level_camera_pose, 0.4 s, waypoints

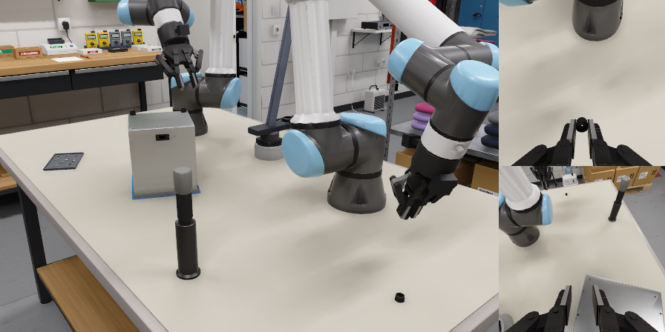R -166 214 1227, 30 83 -48, -88 5 -47, 28. L 309 388 815, -15 93 34, 97 7 22, 16. Camera 1275, 0 35 94, 100 0 0
R459553557530583452412505453028 L577597454485593534597507522016

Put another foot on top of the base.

R464544536553545428419501441028 L554586468469572562594513533000
